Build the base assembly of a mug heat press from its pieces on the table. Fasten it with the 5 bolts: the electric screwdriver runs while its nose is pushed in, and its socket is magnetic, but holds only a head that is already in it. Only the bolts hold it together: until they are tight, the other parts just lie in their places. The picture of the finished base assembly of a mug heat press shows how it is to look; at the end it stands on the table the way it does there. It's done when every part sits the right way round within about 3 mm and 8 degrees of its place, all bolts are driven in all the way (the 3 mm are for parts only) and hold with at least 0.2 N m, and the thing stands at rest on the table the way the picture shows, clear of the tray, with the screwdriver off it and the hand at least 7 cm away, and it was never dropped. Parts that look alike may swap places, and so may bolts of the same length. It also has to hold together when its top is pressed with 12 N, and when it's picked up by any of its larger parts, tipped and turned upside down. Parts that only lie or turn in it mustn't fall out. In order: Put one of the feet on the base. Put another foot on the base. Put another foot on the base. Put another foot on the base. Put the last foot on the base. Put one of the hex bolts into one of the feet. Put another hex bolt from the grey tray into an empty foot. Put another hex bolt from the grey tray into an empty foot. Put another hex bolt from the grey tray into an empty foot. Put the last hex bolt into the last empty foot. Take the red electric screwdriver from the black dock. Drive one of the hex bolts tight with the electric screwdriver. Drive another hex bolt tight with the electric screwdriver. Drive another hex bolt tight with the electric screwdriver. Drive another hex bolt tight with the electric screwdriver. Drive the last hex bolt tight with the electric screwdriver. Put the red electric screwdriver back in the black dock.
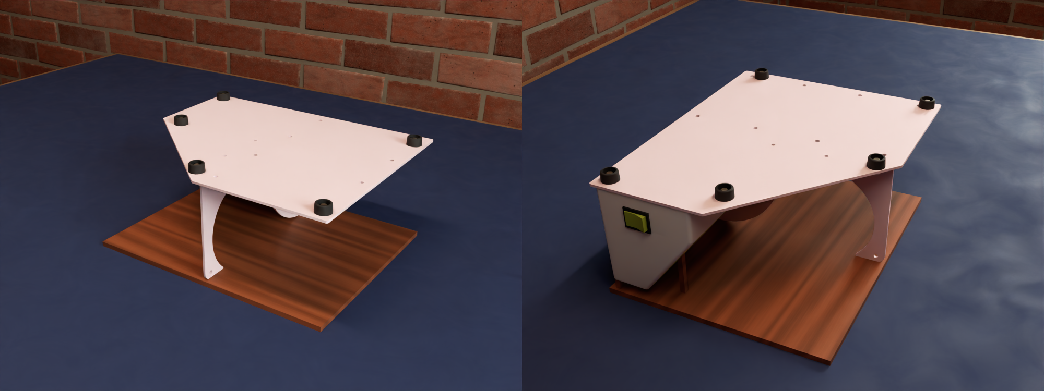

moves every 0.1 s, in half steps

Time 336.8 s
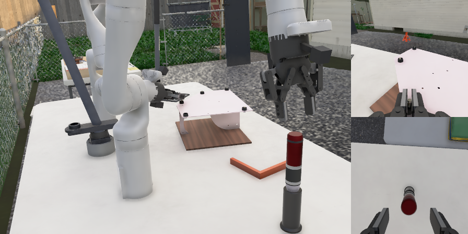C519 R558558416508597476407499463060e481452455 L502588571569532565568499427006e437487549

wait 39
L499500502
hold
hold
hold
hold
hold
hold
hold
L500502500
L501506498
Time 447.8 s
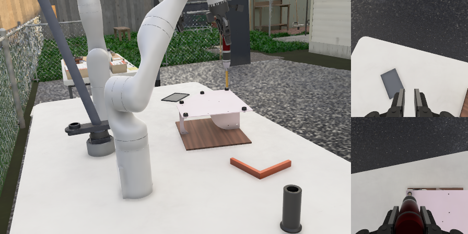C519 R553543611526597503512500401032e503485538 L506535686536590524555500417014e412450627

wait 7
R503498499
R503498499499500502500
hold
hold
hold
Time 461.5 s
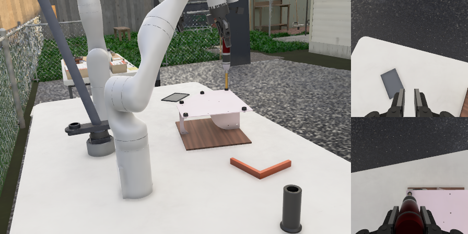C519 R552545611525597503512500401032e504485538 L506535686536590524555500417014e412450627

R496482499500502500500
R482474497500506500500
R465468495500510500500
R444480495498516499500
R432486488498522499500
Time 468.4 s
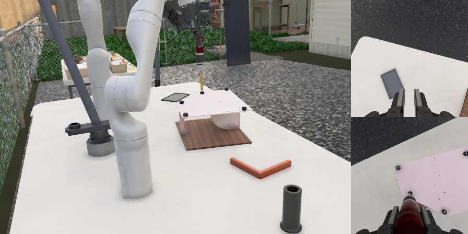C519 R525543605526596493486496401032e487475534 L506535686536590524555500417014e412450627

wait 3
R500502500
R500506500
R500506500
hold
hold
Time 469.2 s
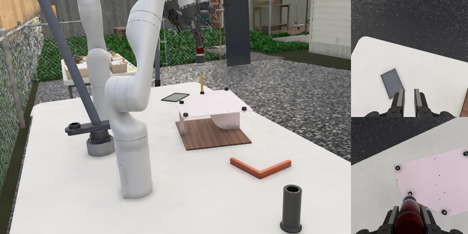C519 R525544604526596492486496401032e487475534 L506535686536590524555500417014e412450627

R500502500
R500500500
hold
hold
R500502500
R500504500
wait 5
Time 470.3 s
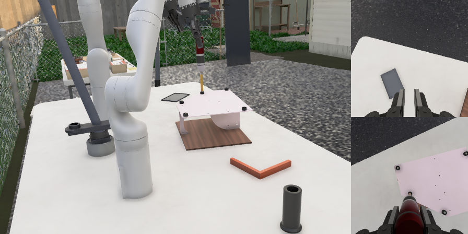C519 R525544604526596492486496401032e487475534 L506535686536590524555500417014e412450627

hold
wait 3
R500500500
R500498500
R500496500
hold
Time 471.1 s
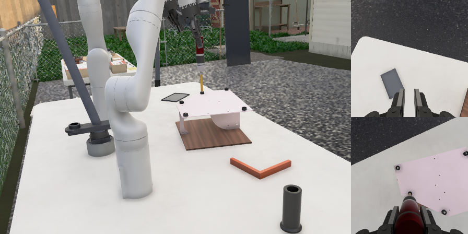C519 R525544604526596492486496401032e487475534 L506535686536590524555500417014e412450627

R502498501
R501502503
hold
R499504502
hold
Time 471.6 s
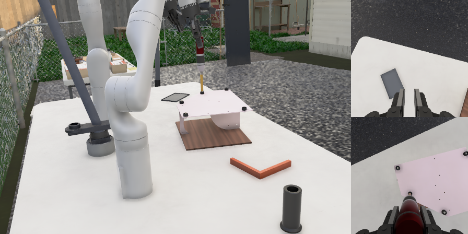C519 R525544604526596492486496401032e487475534 L506535686536590524555500417014e412450627

hold
R500502500
hold
hold
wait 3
R500500500
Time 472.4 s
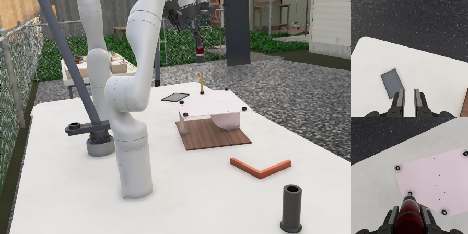C519 R525544604526596492486496401032e487475534 L506535686536590524555500417014e412450627

R500492500
R502480501503500499500
R501474503
R502480507504500501500
R503492510504500501500
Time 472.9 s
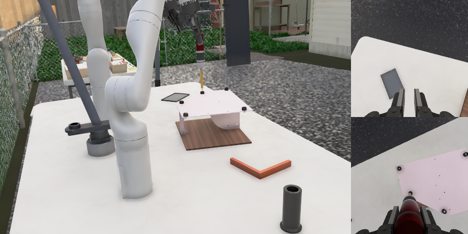C519 R525540605526596494486498401032e487475534 L506535686536590524555500417014e412450627

R503498508
hold
hold
hold
hold
hold
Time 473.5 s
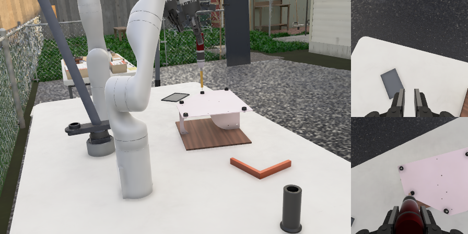C519 R525540606526596495486498401032e487475534 L506535686536590524555500417014e412450627

hold
hold
hold
hold
hold
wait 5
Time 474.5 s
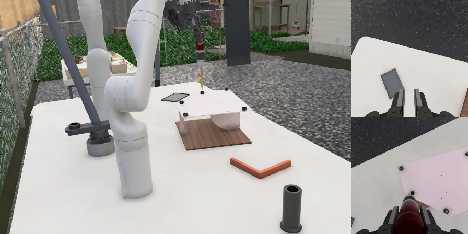C519 R525540606526596495486499401032e487475534 L506535686536590524555500417014e412450627

hold
hold
hold
hold
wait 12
R499498497502500501500
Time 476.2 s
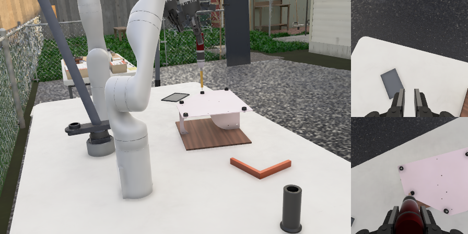C519 R525540606526596495486499401032e487475534 L506535686536590524555500417014e412450627

R500498494
R501498487
R498500482502500501500
R500500485
R499502491
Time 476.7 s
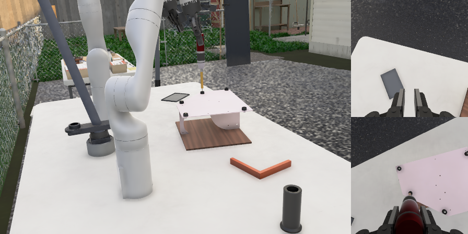C519 R526541603526597497486500401032e487471529 L506535686536590524555500417014e412450627

R499504497
R498504499
R500504500
R500504500
hold
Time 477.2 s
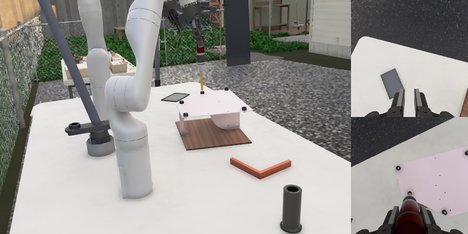C519 R525543603525597496486500401032e487471529 L506535686536590524555500417014e412450627

hold
R499498502
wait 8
R500498500498500499500
R497498501
R497500501
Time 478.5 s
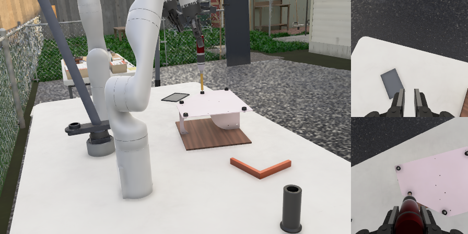C519 R525543603526597496486499401032e487472530 L506535686536590524555500417014e412450627

hold
hold
hold
hold
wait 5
R497498501499500497500
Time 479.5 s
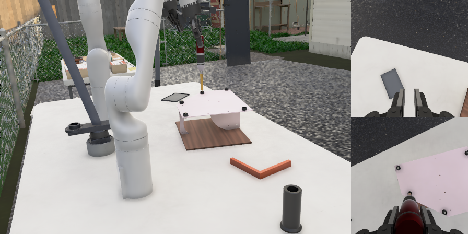C519 R525543603526597496486499401032e487472530 L506535686536590524555500417014e412450627

hold
hold
hold
hold
hold
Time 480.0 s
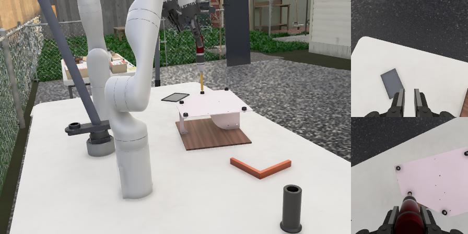C519 R525543603527596495486499401032e486472530 L506535686536590524555500417014e412450627

hold
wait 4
R499496502
hold
hold
hold
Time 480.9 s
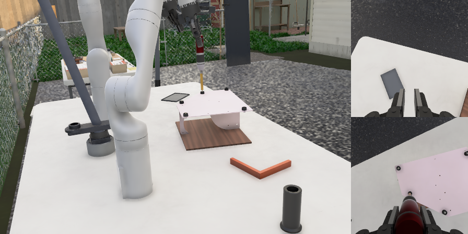C519 R525543603527596495486499401032e486472530 L506535686536590524555500417014e412450627

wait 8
R500500500
R498508499
R497510501
R499510502
hold
R500508500
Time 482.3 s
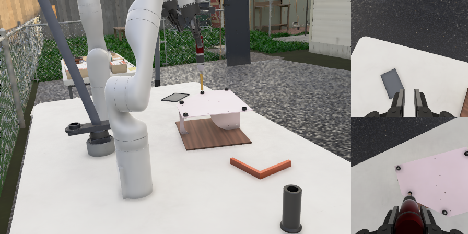C519 R525543603527596495486499401032e486472530 L506535686536590524555500417014e412450627

R499506497
hold
hold
R500510500
R500512500
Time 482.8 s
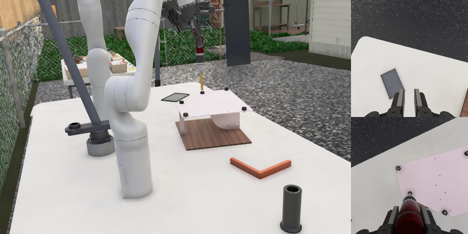C519 R525543603527596496486499401032e486471529 L506535686536590524555500417014e412450627

hold
hold
hold
hold
hold
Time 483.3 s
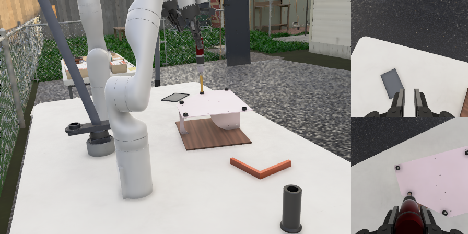C519 R525544603527596495486499401032e486472530 L506535686536590524555500417014e412450627

hold
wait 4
R500502500
R500504500
R500506500
R500510500
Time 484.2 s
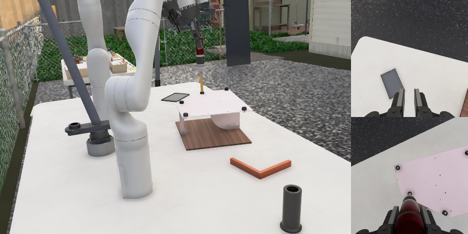C519 R525544603527596495486499401032e486472530 L506535686536590524555500417014e412450627

R500512500
hold
R500510500
hold
R502510501
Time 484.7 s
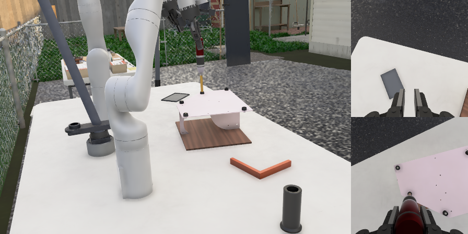C519 R525545603527596495486499401032e486471530 L506535686536590524555500417014e412450627

R502510501
R500510500
hold
hold
hold
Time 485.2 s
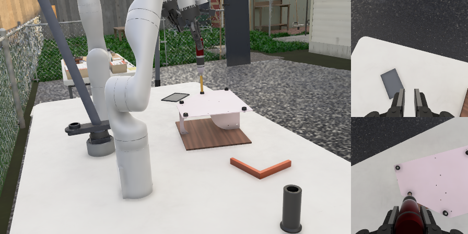C519 R525545603527596495486499401032e486471530 L506535686536590524555500417014e412450627

R502510501
hold
hold
R500510500
hold
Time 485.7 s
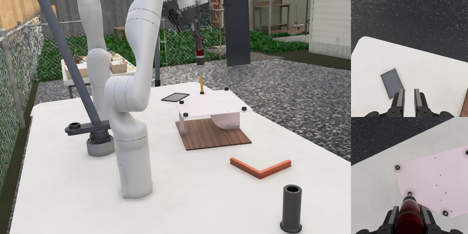C519 R525545603527596495486499401032e486472530 L506535686536590524555500417014e412450627

hold
R500510500
hold
R500510500
hold
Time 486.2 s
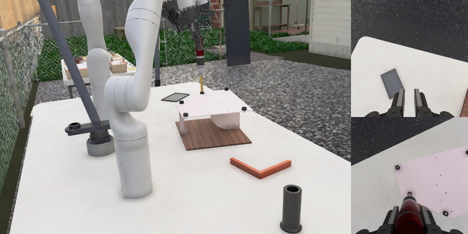C519 R525546603527596495486499401032e486471529 L506535686536590524555500417014e412450627

hold
hold
hold
R499510502
hold
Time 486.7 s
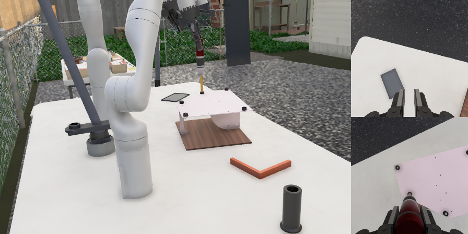C519 R525546603527596495486499401032e486471530 L506535686536590524555500417014e412450627

hold
hold
R500510500
hold
hold
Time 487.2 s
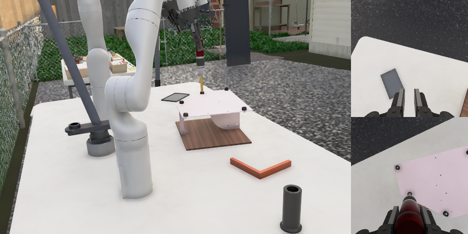C519 R525546603527596495486499401032e486471529 L506535686536590524555500417014e412450627

hold
hold
hold
R499510502
hold
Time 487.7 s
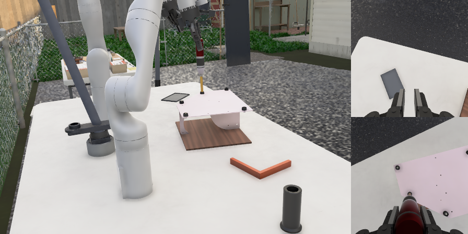C519 R525546603527596495486499401032e486471530 L506535686536590524555500417014e412450627

hold
hold
hold
hold
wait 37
R500508500
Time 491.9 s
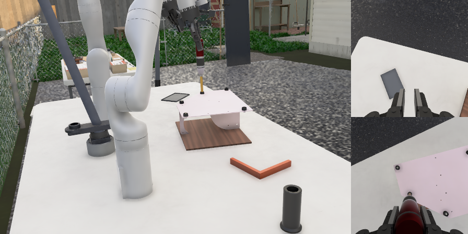C519 R525546603527596495486499401032e486471530 L506535686536590524555500417014e412450627

R500504500
R500498500
R498494499
R495486496500498500500
R489476489500496500500
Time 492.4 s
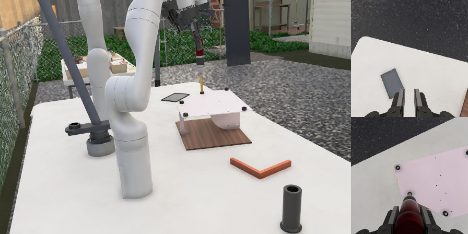C519 R524545603527596496486499401032e485471529 L506535686536590524555500417014e412450627

R478468474499492502500
R465474458499488502500
R450482441500482500500
R437484432500478500500
R433492426499478502500
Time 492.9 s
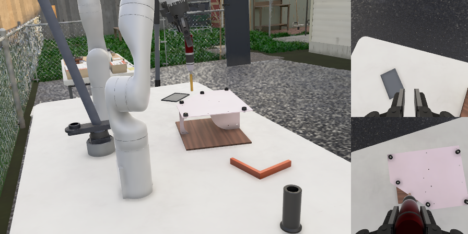C519 R512540589527596500502499400032e480460513 L506535686536590524555500417014e412450627

R437496430499480502500
R452500442499486502500
R463504457499490502500
R479506472
R489504485
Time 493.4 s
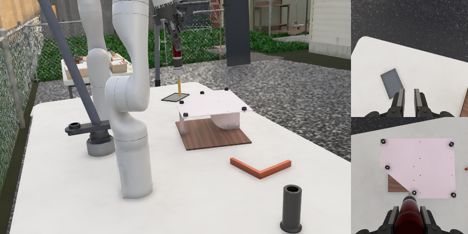C519 R502541577526596503512499401032e474454497 L506535686536590524555500417014e412450627

hold
hold
hold
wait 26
R503498497
R507498494499500502500
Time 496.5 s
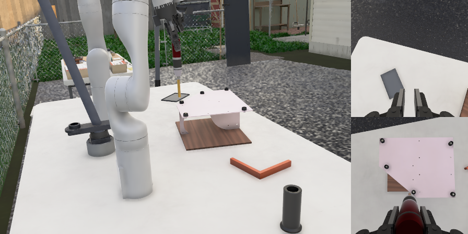C519 R501541576526597502512499401032e474454496 L506535686536590524555500417014e412450627

R512500492
R515502489500500504500
R516502487500500506500
R515502489
R509504495499500502500
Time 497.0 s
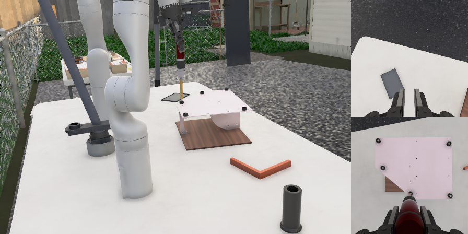C519 R505542574522597502512499401032e475453495 L506535686536590524555500417014e412450627

R503504499
R501502498
hold
R500498500
hold
hold
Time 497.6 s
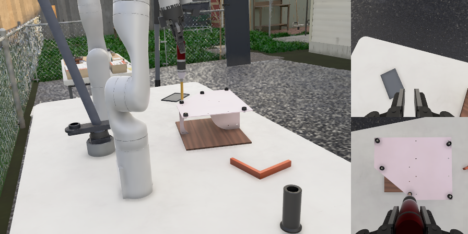C519 R506543573522597502512499401032e476453495 L506535686536590524555500417014e412450627

hold
hold
hold
hold
hold
hold
R498498499
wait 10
R498498499
R496498499501500498500
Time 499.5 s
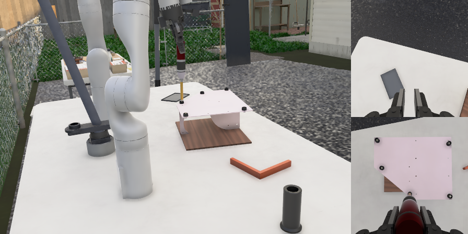C519 R505543573522597502512499401032e475453495 L506535686536590524555500417014e412450627

hold
hold
hold
hold
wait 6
R500502500
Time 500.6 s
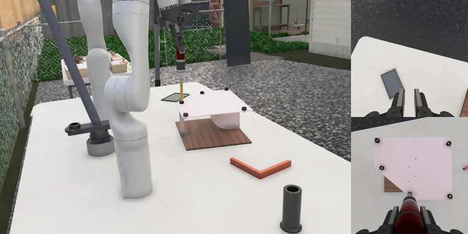C519 R505543573523597502512499401032e475453494 L506535686536590524555500417014e412450627

R498508499
hold
R500502500
R500502500
R498500499
